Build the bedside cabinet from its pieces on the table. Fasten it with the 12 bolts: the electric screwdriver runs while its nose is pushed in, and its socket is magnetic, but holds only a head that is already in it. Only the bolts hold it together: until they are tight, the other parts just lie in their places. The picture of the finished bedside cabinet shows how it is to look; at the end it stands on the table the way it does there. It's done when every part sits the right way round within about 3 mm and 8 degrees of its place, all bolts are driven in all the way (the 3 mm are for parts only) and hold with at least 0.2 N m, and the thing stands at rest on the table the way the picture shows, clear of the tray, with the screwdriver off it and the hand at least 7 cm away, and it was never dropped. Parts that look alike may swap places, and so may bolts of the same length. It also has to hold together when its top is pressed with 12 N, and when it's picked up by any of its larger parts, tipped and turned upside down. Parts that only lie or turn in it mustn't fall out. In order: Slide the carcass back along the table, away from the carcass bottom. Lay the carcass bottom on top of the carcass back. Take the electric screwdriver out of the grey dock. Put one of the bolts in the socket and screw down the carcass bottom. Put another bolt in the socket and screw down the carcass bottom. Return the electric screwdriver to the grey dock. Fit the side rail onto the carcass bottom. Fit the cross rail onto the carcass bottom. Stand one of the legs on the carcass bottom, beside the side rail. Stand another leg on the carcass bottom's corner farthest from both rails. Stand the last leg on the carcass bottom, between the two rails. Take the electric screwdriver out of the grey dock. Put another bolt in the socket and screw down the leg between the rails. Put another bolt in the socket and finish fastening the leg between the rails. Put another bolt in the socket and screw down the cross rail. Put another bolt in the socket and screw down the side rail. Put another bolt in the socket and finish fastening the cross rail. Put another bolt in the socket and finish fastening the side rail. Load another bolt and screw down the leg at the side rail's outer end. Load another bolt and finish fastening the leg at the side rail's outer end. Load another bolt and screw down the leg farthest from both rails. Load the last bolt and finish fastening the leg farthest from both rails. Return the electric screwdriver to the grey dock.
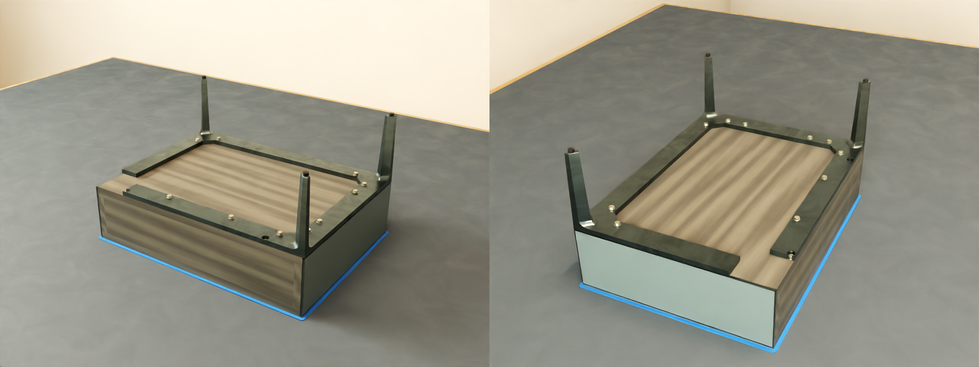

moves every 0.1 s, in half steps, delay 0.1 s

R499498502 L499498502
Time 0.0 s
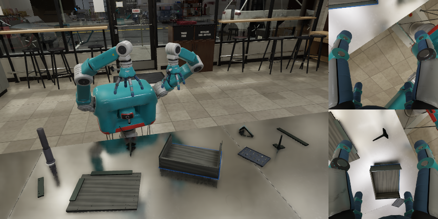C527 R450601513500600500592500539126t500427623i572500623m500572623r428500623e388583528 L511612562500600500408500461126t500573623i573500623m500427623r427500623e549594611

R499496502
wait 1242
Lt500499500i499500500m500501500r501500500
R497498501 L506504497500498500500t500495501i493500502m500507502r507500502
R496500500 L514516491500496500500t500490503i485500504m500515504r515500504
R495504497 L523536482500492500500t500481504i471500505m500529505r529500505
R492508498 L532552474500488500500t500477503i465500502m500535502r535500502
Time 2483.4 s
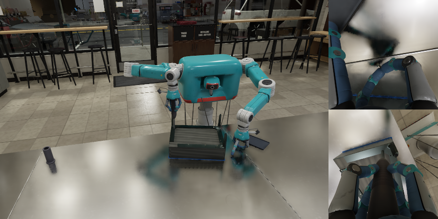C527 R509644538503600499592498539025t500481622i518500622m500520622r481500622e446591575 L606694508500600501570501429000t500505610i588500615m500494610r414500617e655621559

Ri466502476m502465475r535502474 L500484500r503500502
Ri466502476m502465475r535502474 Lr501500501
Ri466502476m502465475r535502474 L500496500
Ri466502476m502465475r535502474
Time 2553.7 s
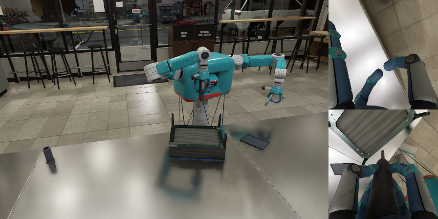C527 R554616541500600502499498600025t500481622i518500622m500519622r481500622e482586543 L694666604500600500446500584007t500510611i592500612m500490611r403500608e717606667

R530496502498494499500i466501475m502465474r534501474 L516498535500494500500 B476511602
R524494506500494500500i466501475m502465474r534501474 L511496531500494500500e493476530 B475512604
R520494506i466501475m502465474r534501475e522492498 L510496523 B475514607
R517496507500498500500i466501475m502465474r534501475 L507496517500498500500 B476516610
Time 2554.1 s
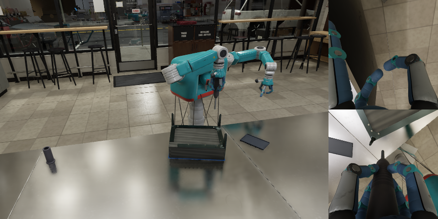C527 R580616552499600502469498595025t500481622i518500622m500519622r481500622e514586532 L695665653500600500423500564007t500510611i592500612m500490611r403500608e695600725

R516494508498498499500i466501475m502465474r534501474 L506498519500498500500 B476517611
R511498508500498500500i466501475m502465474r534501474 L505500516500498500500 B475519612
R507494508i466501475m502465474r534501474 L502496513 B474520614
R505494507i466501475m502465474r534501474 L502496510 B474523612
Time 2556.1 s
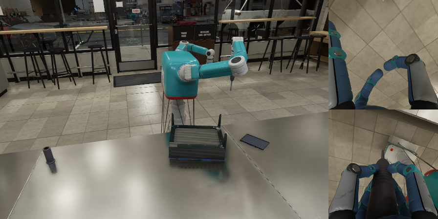C527 R621616625498600501405498531025t500481622i518500622m500519622r481500622e607585558 L606665778500600499403500475007t500510611i592500612m500490611r403500608e544601813

R488494485500506500500i466501475m502465474r534501474 L520498488500506500500 B490552542
R487494477500506500500i466501475m502465474r535501474 L524498481500508500500 B492553535
R484494478500506500500i466501475m502465474r535501474 L525496482501508498500
R485496472500510500500i466501475m502465474r535501474 L537498476500510500500 B492555504
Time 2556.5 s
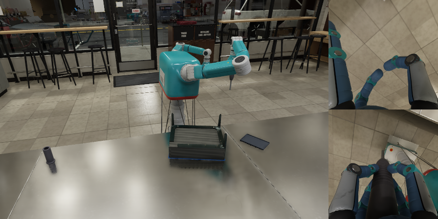C527 R621616628499600501404498528025t500481622i518500622m500519622r481500622e611585559 L602665780500600499404500473007t500510611i592500612m500490611r403500608e538603813

R480496460500514500500i466501475m502465474r534501474 L544496467500512500500 B485556490
R471494460500512500500i466501475m502465474r534501474 L531492462503510499500 B476554495
R477492479i466501475m502465474r534501474 L509494478 B469552494
R489494487500502500500i466501475m502465474r535501474 L507498486500504500500 B462550485
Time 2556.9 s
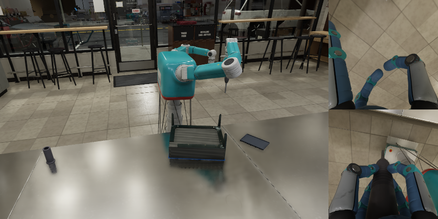C527 R605616613498600501410498543025t500481622i518500622m500519622r481500622e592584547 L610665767500600500401500488007t500510611i592500612m500490611r403500608e550607808

R491496477500504500500i466501475m502465474r535501474 L515498476500506500500 B454549477
R484496469500506500500i466501475m502465474r535501474 L516496465498506499500 B447547471
R479494471500506500500i466501475m502465474r535501474 L511496465498506499500 B442544466
R483494473500506500500i466501475m502465474r535501474 L510496467 B436541460
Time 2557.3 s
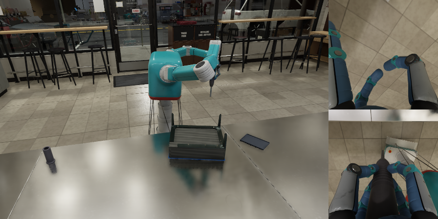C527 R573616597498600501419498558025t500481622i518500622m500519622r481500622e551584535 L605666746500600499400500506007t500510611i592500612m500490611r403500608e554609799

R485494472500504500500i466501475m502465474r535501474 L510496464501504498500 B431538456
R480494474500504500500i466501475m502465474r535501474 L507496465501504498500 B427535452
R482494477i466501475m502465474r535501474 L502496470500504500500 B425531451
R489496478500502500500i466501475m503465474r535501474 L499498472 B424527450
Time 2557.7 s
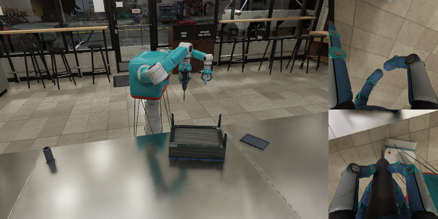C527 R517616581499600502437498577025t500481622i518500622m500519622r481500622e470584530 L588665717500600500405500532007t500510611i592500612m500490611r403500608e554611781

R490494481i466501475m503465474r535501474 L496498478500502500500 B425524449
R490492486498502499500i466501475m503465474r535501474 L495498484 B427520450
R496494487i466501475m503465474r535501474 L496498487 B429517452
R499496488i466501475m503465474r535501474 L493498492 B434513456
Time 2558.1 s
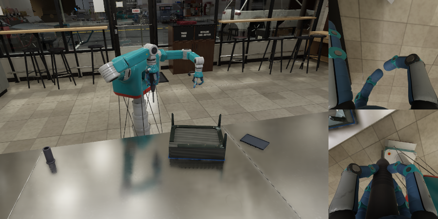C527 R465616580499600502455498590025t500481622i518500622m500519622r481500622e406584544 L564665697500600500415500552007t500510611i592500612m500490611r403500608e548612768

R502496492500498500500i466501475m503465474r535501474 L493498501500498500500 B439510461
R508496493500496500500i466501475m503465474r535501474 L495498506500496500500 B445507465
R512494495500496500500i466501475m503465474r535501474 L494498511500496500500 B453505472
R517496498500494500500i466501475m503465474r535501474 L499498515500496500500 B461503477
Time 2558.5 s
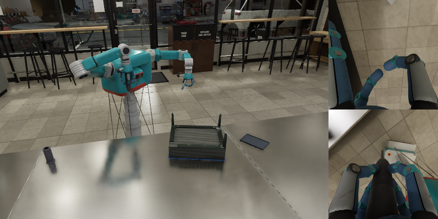C527 R433616587500600502467498594025t500481622i518500622m500519622r481500622e373584558 L545665691500600500422500562007t500510611i592500612m500490611r403500608e541612763

R520496497500494500500i466501475m503465474r535501474 L501500516499494502500 B468501482
R519496499500496500500i466501475m503465474r535501474e518496496 L501498521499494502500 B477500490
R521494504500494500500i466501475m503465474r535501474 L500496525500494500500 B486499496
R520496501i466501475m503465474r535501474 L501498521 B494499497
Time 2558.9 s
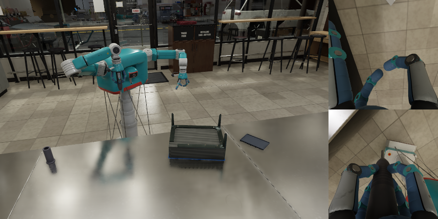C527 R421616593500600502468498595025t500481622i518500622m500519622r481500622e356584570 L535665696500600500422500563007t500510611i592500612m500490611r403500608e533611768

R510496498500498500500i466501475m503465474r535501474 L501498512500498500500 B504499492
R495496497500500500500i466501475m503465474r535501474 L502496492500500500500 B514499481
R479496496500506500500i466501475m503465474r535501474 L500498470500506500500 B523498466
R463496494500510500500i466501475m503465474r535501474 L495498453500510500500 B531497451
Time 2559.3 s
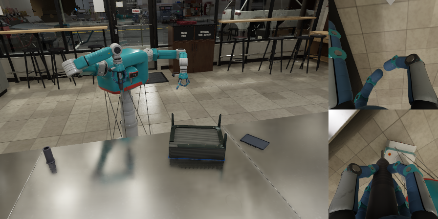C527 R420616590500600502472498596025t500481622i518500622m500519622r481500622e354584569 L539666687500600499425500567007t500510611i592500612m500490611r403500608e540611759

R454496494500512500500i466501475m503465474r535501474 L491496448500512500500 B539495442
R461496498500510500500i466501475m503465474r535501474 L489498456500510500500 B547493437
R470496500502506501500i466501475m503465474r535501474 L491498466500506500500 B553492434
R480496499502504501500i466501475m503465474r535501474 L491498477500504500500 B557490435
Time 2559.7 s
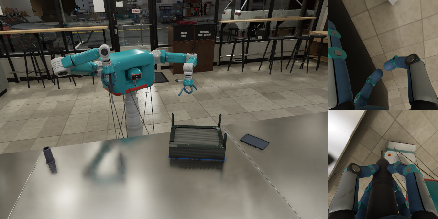C527 R406616579501600502496498600025t500481622i518500622m500519622r481500622e338583574 L544665646500600499443500582007t500510611i592500612m500490611r403500608e556612723

Ri466501475m503465474r535501474 L493496492 B561489438
R500496496i466501475m503465474r535501474 L497498501 B562488444
R506496492500498500500i466501475m503466474r535501474 L502498505500498500500 B561486445
R503496495i466501475m503466474r535501474 L499496506 B558485447
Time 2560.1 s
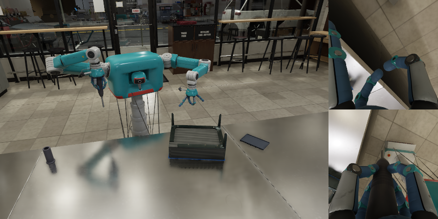C527 R393616562501600502524498597024t500481622i518500622m500519622r481500622e324583579 L544666588499600500469500595007t500510611i592500612m500490611r403500608e578613651

R499494497500498500500i466501475m503466474r535501474 L497496510500496500500 B555484453
R501494494500496500500m503466475r535501475 L501496512 B550482459
R505496487500494500500i466501475m503466475r535501474 L504496513500496500500 B544480465
R506496488499494502500i466501475m503466475r535501474 L507496517500494500500 B537479473
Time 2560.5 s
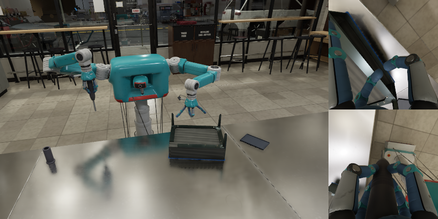C527 R383616549501600502540497592024t500481622i518500622m500519622r481500622e320583579 L536666549499600500485500599007t500510611i592500612m500490611r403500608e584613604

R511494488499494502500i466501475m503466475r535501474 L511496522500492500500 B529478484
R516492486498492499500i466501475m503466475r535501474 L516496526500492500500 B520476495
R520492483498490499500i466501475m503466475r535501474 L522496532498492499500 B511475506
R523494482498490499500i466501475m503466475r535501474 L525496534498490499500
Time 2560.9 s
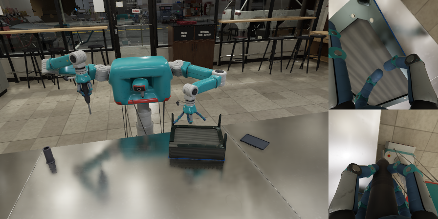C527 R382616540501600502542498591024t500481622i518500622m500519622r481500622e321585574 L535666536500600500488500599007t500510611i592500612m500490611r403500608e587612587

R523494485500492500500i466501475m503466475r535501474 L525496529500490500500
R512494495i466501475m503466475 L511496513
R489496508500504500500m503466475 L489496490500504500500
R481498515m503466475 L481496484500506500500
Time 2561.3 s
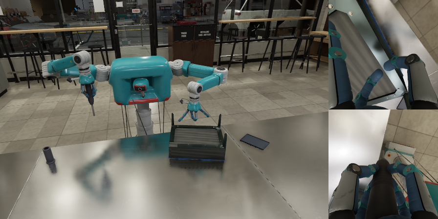C527 R387616536501600502536498593024t500481622i518500622m500519622r481500622e325585566 L540666542500600500481500598007t500510611i592500612m500490611r403500608e589611596

R489496512498504499500m503466475 L490496493500504500500
Rm503466475 L497498501
R500494504500500500500m503466475
R502494501m503466475 L501498503
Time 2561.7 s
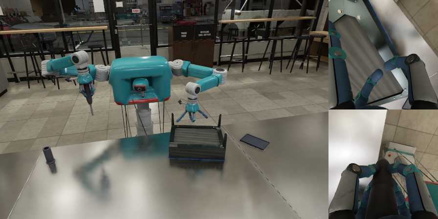C527 R385616538501600502538498592024t500481622i518500622m500519622r481500622e323585570 L538665541500600500483500599007t500510611i592500612m500490611r403500608e588612593

R504496497m503466475 L503498504
R499496502m503466475 L500498500 B500500500
Rm503466475 L497496501
Rm503466475
